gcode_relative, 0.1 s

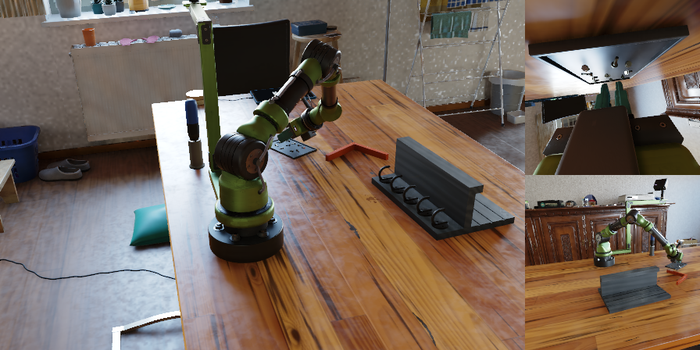R 225 515 793, -45 67 -59, -83 -56 0, 13. Camera -171 -1057 1447, 18 88 -44, 97 -22 -4

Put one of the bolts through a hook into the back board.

G91 G1 X-2.2 Y5.2 Z-1.4
